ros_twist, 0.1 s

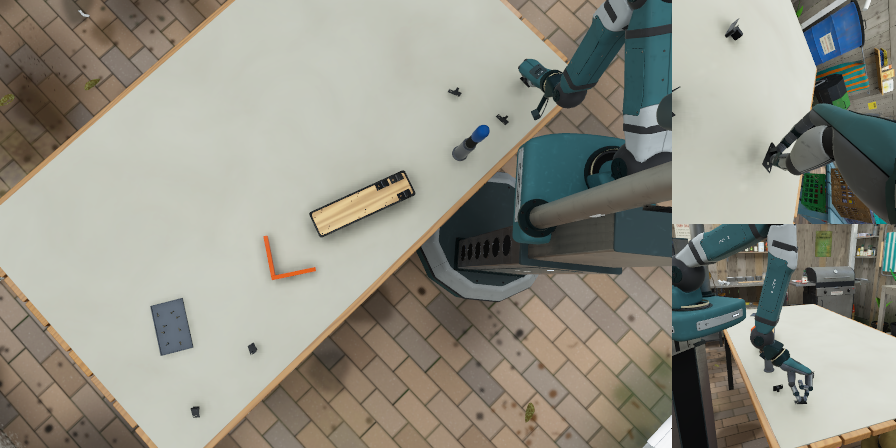R 413 102 42, 25 -26 -93, 74 67 1, 0, tips 15 38 124, 16 57 126, 6 44 66. Base. Camera -237 626 1386, 11 1 -99, 10 -99 1

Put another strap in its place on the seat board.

twist: {linear: {x: -0.023, y: 0.217, z: 0.033}, angular: {x: 0.10, y: -0.01, z: 0.60}}
gripper: {position: 0.000}
thumb: {thumb_x: 0.000, thumb_y: 0.000, thumb_z: 0.000}
index: {index_x: 0.000, index_y: 0.000, index_z: 0.000}
middle: {middle_x: 0.000, middle_y: 0.000, middle_z: 0.000}
cmd_vel: {linear: {x: 0.000, y: 0.000}, angular: {z: 0.00}}
